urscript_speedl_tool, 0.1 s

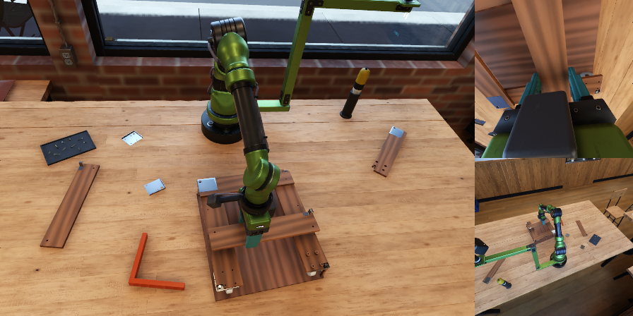R 84 676 371, 0 100 0, 23 0 -97, 55. Camera 778, 6 74 67, 100 -8 0

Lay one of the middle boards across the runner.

speedl(in_tool([-0.005, 0.003, 0.035, 0.00, 0.00, 0.00]), a=5)
rq_move(130)
